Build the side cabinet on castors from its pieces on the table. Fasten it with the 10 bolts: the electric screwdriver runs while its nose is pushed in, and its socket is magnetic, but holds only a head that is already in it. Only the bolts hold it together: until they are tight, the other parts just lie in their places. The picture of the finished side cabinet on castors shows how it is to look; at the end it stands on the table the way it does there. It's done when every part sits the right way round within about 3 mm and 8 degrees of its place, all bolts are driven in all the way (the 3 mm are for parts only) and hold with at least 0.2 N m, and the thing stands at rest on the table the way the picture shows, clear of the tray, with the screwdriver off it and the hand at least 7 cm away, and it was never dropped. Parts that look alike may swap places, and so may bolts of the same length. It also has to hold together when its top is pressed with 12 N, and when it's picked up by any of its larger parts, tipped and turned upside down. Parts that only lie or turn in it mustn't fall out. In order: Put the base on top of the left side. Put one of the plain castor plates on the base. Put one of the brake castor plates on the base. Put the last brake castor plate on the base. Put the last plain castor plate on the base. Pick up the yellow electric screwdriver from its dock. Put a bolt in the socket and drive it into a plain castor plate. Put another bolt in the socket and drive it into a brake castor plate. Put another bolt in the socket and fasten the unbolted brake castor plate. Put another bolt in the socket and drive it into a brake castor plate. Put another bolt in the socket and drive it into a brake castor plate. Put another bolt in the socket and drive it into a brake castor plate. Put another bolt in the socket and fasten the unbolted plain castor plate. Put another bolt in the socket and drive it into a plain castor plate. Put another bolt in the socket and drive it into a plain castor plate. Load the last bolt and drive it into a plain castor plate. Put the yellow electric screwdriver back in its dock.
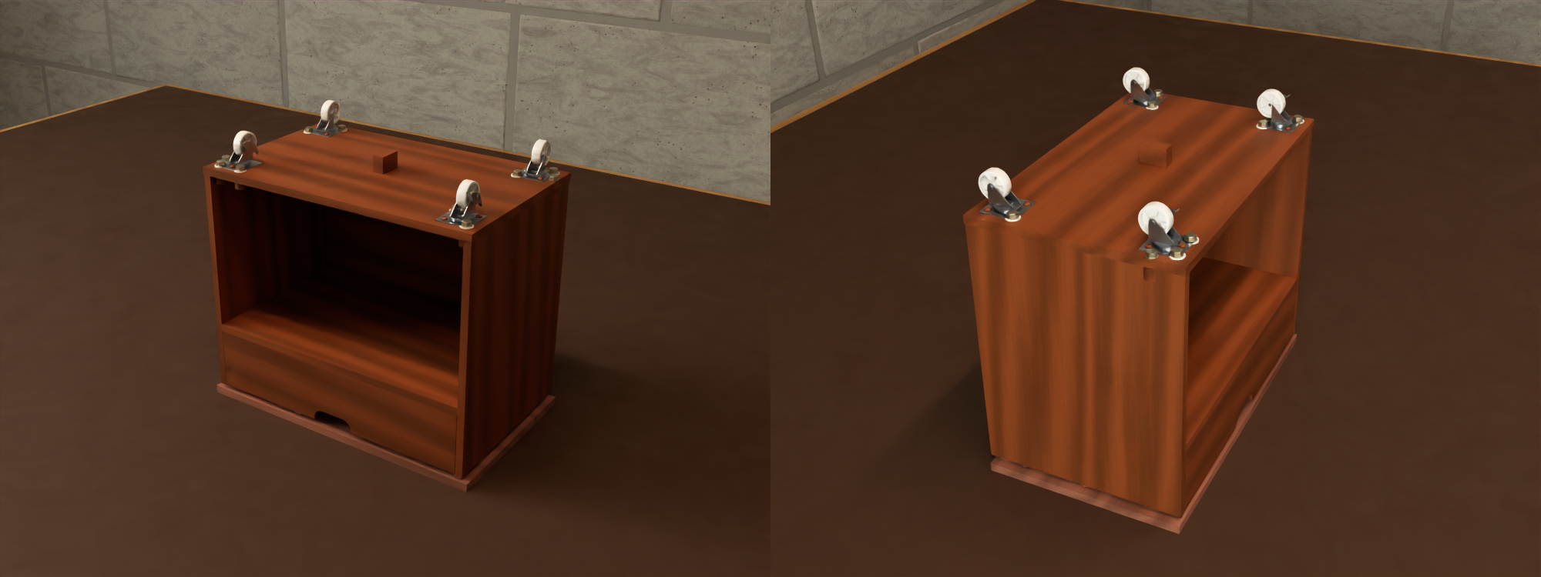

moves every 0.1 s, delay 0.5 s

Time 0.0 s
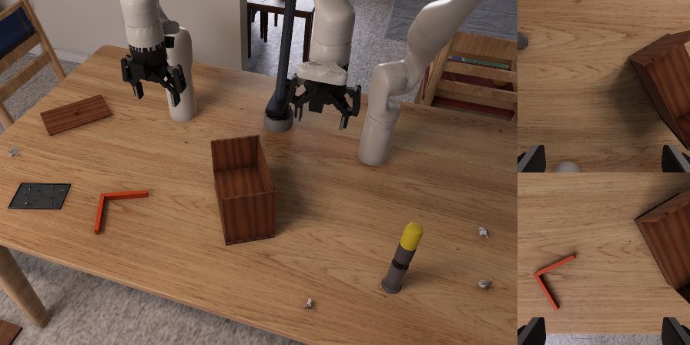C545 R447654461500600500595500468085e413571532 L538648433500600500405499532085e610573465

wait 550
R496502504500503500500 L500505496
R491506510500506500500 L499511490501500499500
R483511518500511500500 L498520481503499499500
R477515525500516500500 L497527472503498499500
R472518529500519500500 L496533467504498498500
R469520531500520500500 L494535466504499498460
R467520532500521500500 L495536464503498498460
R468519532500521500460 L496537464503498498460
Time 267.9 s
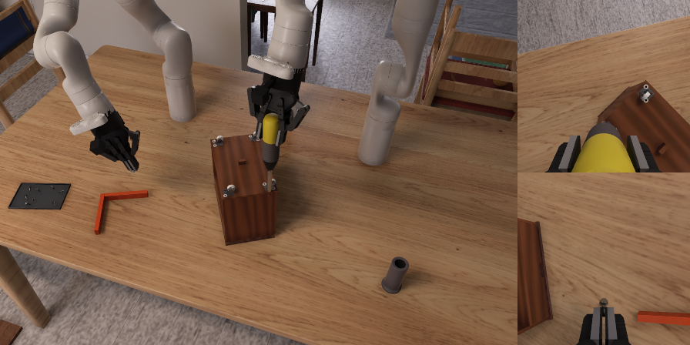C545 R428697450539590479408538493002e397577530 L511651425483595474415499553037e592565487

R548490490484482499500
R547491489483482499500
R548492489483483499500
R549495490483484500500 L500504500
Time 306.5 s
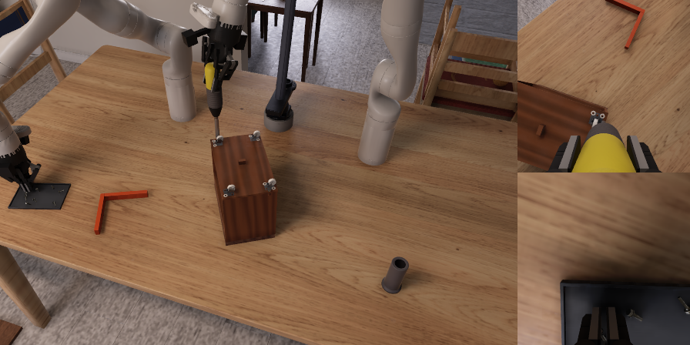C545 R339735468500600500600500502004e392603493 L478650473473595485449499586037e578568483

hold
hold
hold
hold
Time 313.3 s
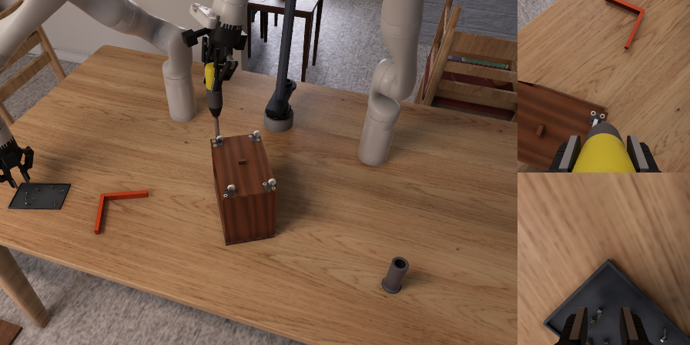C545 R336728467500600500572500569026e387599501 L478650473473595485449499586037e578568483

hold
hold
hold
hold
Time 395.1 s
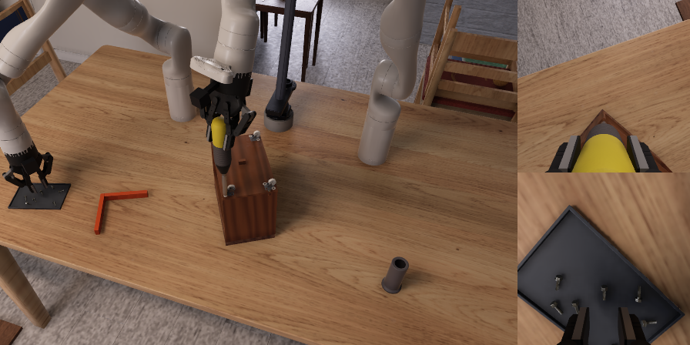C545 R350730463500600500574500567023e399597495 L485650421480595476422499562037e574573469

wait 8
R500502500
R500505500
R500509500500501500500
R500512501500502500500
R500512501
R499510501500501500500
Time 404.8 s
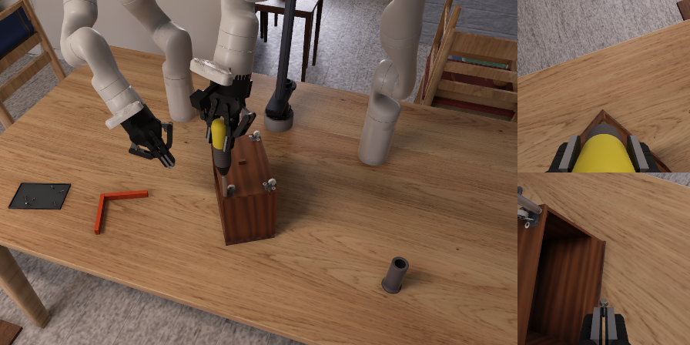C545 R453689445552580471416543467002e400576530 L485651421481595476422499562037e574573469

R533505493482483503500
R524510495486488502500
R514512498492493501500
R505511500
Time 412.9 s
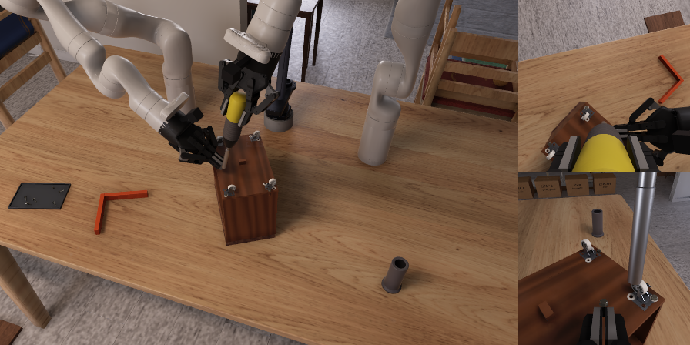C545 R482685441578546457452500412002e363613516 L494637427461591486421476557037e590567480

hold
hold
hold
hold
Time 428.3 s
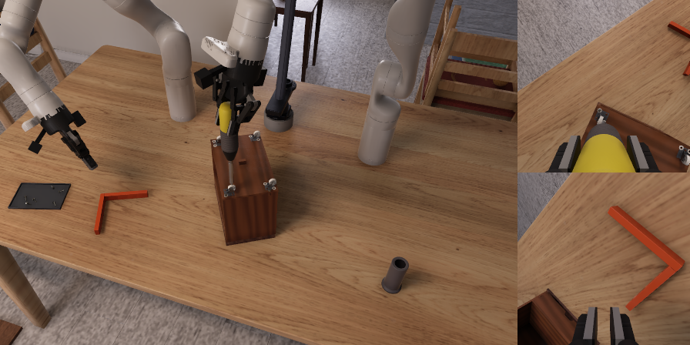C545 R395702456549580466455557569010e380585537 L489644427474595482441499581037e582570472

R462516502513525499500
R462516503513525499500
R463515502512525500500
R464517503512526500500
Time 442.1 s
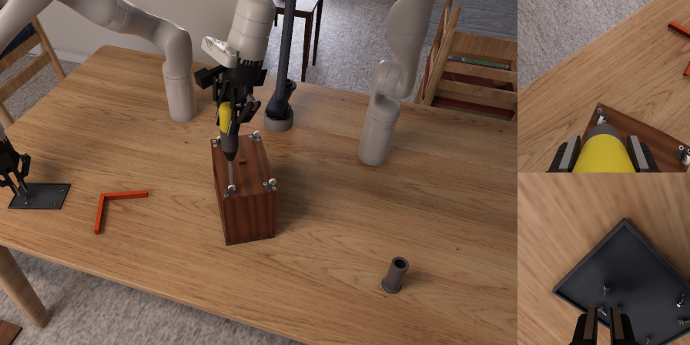C545 R339729459518596481574500567010e377603508 L489644427474595482441499581037e582570472

R501508499493500494500 L500504500
R500507500496500497500 L500504500
R502505499 L500503500
hold
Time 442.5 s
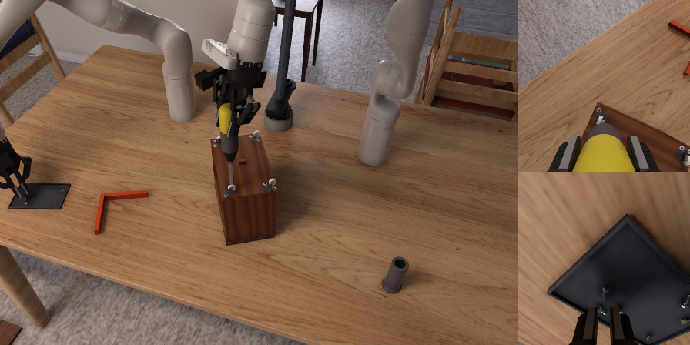C545 R340732459527592471574500567010e370606514 L489646427474595482441499581037e582570472

R500501500 L500499500
R500501500500500500503
R500501500500500500503
R500500500500500500496
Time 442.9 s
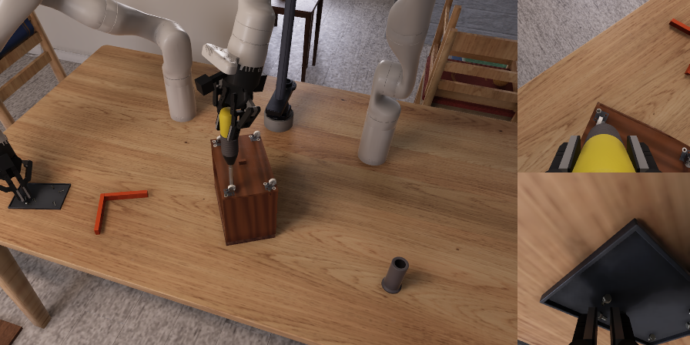C545 R340735458534587464574500568010e362612519 L489648427474595482441499581037e582571472

R500500500500500500495
hold
hold
hold
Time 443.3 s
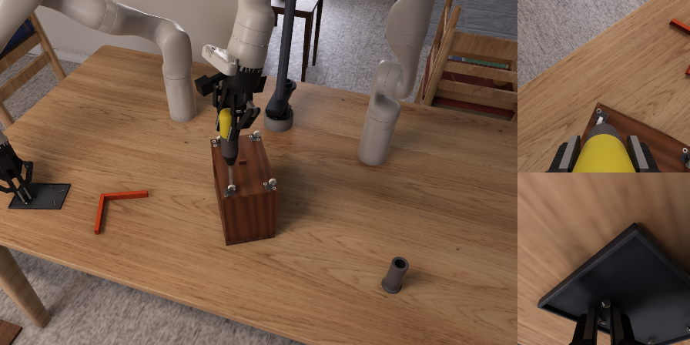C545 R340735458534587464574500568010e361612519 L489648427474595482441499581037e582571471

hold
hold
hold
hold
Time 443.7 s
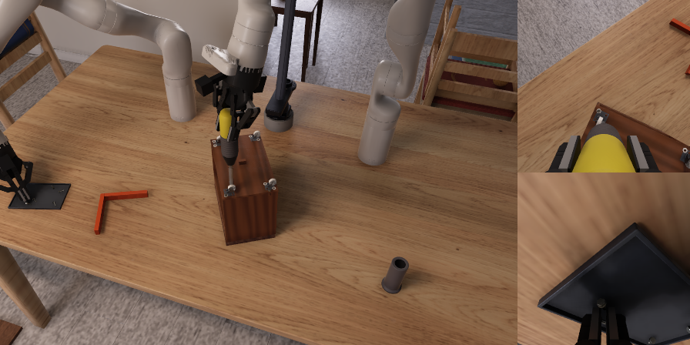C545 R340735458534587463574500568005e361612519 L489648427474595482441499581037e582571471

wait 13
R499500501501500501500 L500499500
R499501502504500504500 L501500500
R499501502508500507500 L501501500
R499501502510500508500 L501502500
R498501503512500510500 L501502500
R498501503513500511500 L500503500
R500502501513500512500 L501504500
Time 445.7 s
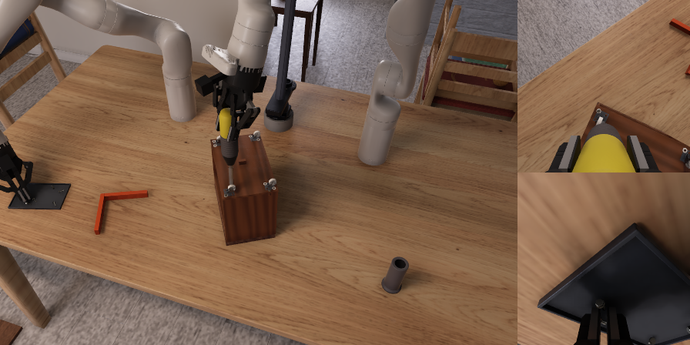C545 R340735458533587464574500568005e361612519 L489648427474595482441499581037e582571471

R499502501513500511500
R499502500512500510500 L501504501
R499502500509500509500 L500504501500501499500
R501502499506500506500
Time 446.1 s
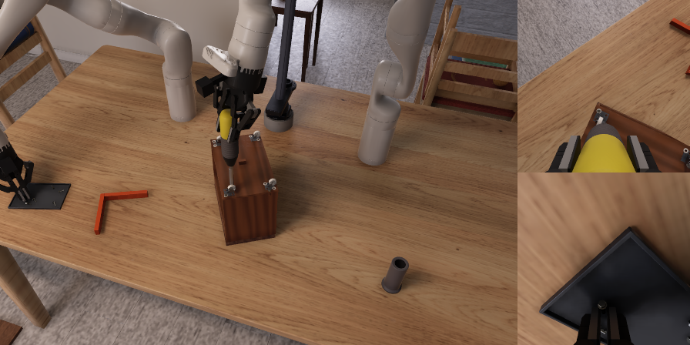C545 R339736460522595476574499567005e370607511 L489649427474595482441499581037e582571472

R501502500504500503500 L501505500
hold
R501502500
hold
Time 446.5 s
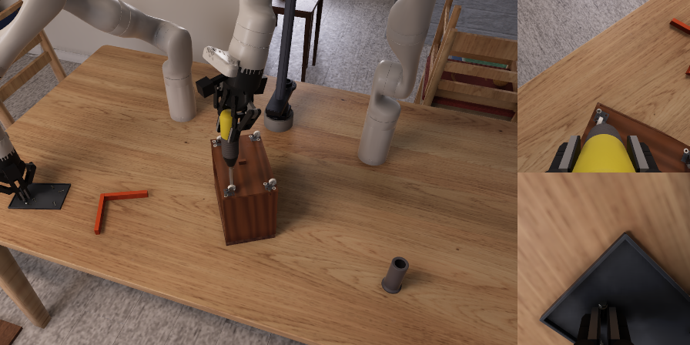C545 R339736460506600494574499567005e383605498 L489649427474595482441499581037e582570472

R501502500500500500495
hold
hold
hold
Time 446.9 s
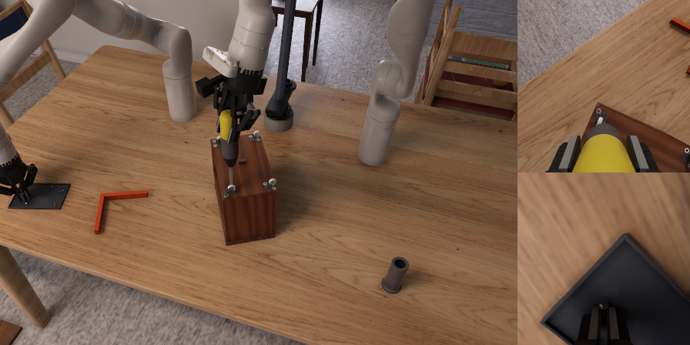C545 R339736460500600500574500567005e389605493 L489650427474595482442499581037e582570472

hold
hold
hold
hold
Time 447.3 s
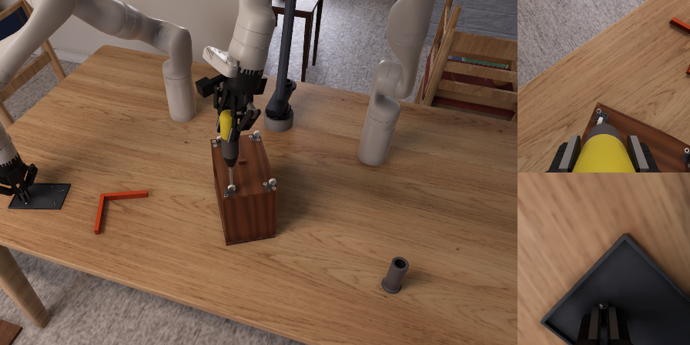C545 R339736460500600500574500567003e389605493 L489650427474595482442499581037e582570472

hold
hold
hold
hold
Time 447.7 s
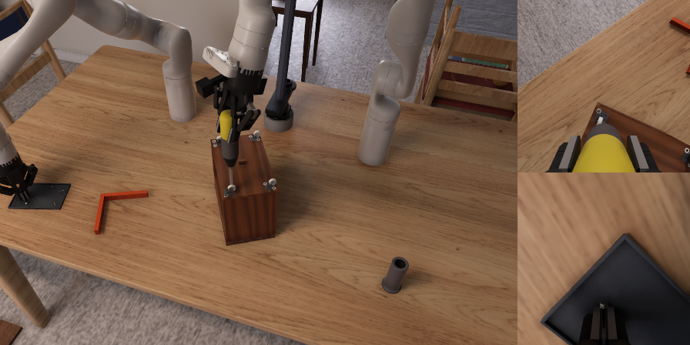C545 R339736460499600501574500567002e389605493 L489650427474595482442499581037e582570472

hold
hold
hold
hold
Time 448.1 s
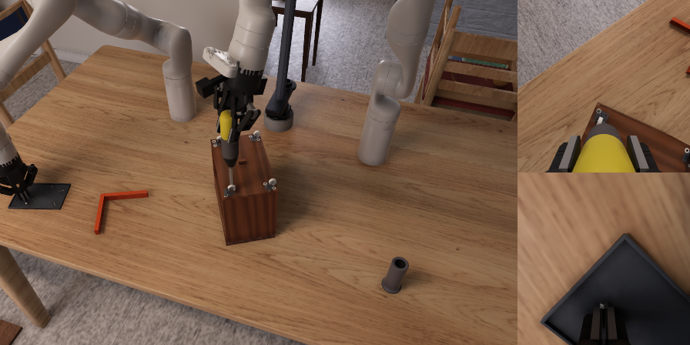C545 R339736460499600500574500567002e389605493 L489650427474595482442499581037e582570472

hold
hold
hold
hold
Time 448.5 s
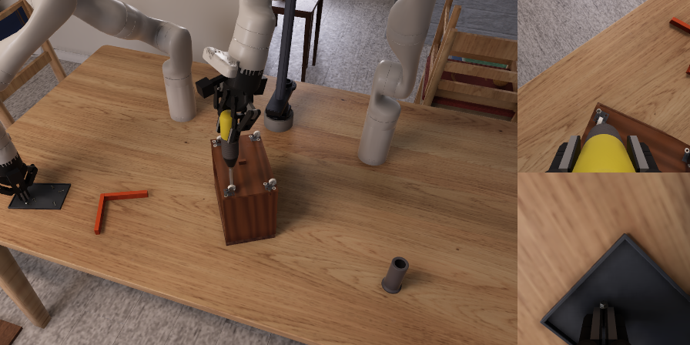C545 R339736460499600500574500567002e389605493 L489650427474595482442499581037e582570472

hold
hold
hold
hold
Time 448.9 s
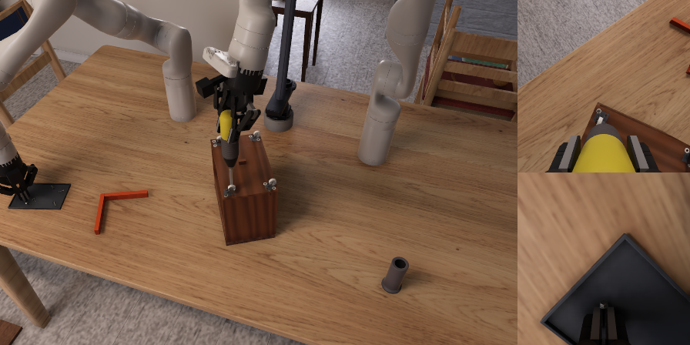C545 R339736460499600500574500567002e389605493 L489650427474595482442499581037e582570472

hold
hold
hold
hold
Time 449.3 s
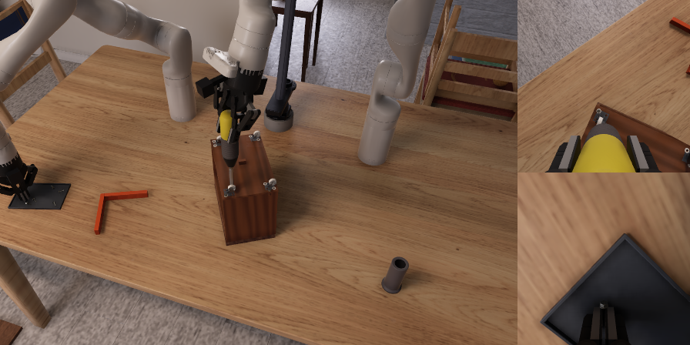C545 R339736460499600500574500567002e389605493 L489650427474595482442499581037e582570472

hold
hold
hold
hold
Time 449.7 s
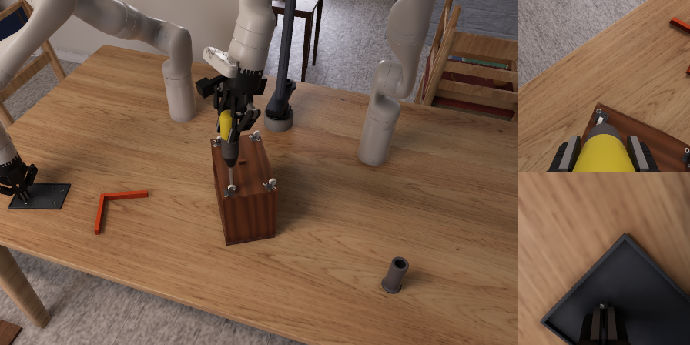C545 R339736460499600500574500567002e389605493 L489650427474595482442499581037e582570472

hold
hold
hold
hold
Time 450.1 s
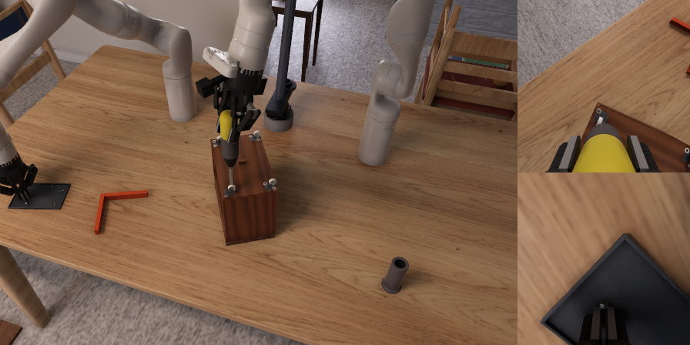C545 R339736460499600500574500567002e389605493 L489650427474595482442499581037e582570472

hold
hold
hold
hold
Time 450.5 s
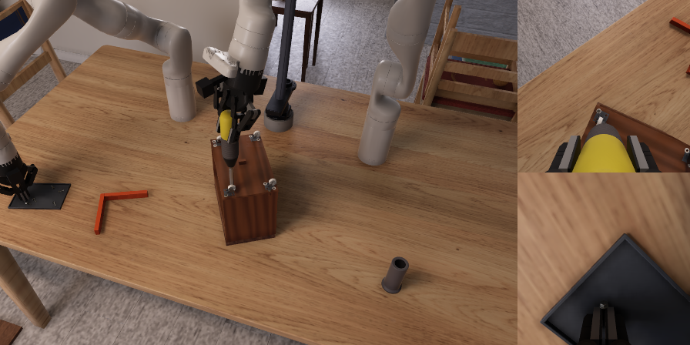C545 R339736460499600500574500567002e389605493 L489650427474595482442499581037e582570472

hold
hold
hold
hold
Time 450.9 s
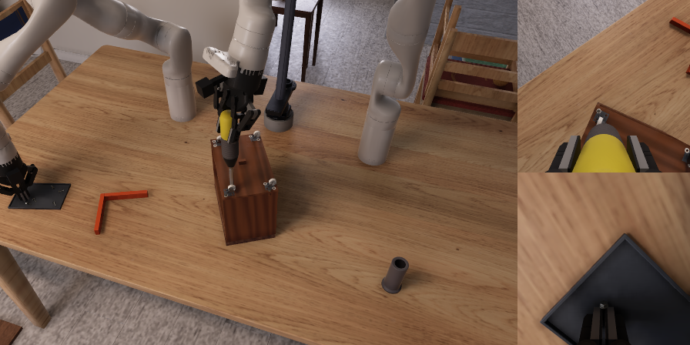C545 R339736460499600500574500567002e389605493 L489650427474595482442499581037e582570472

hold
hold
hold
hold
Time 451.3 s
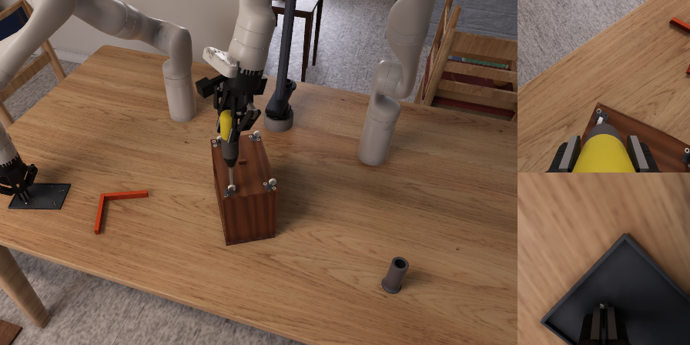C545 R339736460499600500574500567002e389605493 L489650427474595482442499581037e582570472

hold
hold
hold
R501501500
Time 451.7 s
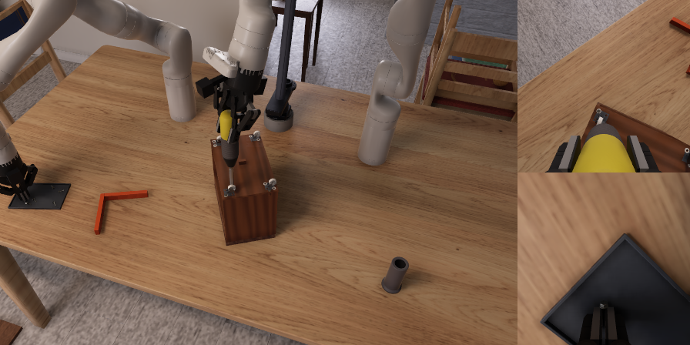C545 R339736460499600500574500567002e389605493 L489650427474595482442499581037e582570472

R501498500
R502493500500499499500
R502483499499497499500
R505476498498493499500 L501504500
